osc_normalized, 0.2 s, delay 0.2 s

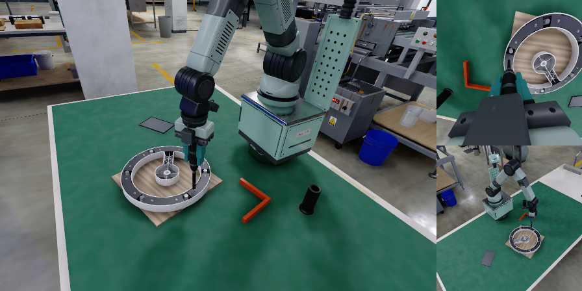R 414 88 180, 0 0 -100, 59 -81 0, 29. Camera 659 572 616, -45 -68 -58, -85 52 6

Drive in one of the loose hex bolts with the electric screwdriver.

[-0.002, 0.000, -0.026, 0.000, 0.000, 0.000, 0.99]
